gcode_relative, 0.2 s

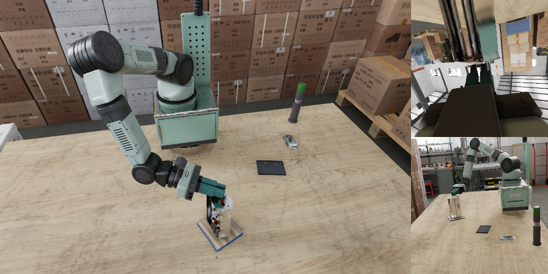R 461 49 200, 36 90 -24, -93 37 0, 8. Camera 904 -67 800, -75 13 -65, 18 98 -1

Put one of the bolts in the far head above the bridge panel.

G91 G1 X0.0 Y0.7 Z-1.7 A0.0 B0.0 C0.0 S0.0
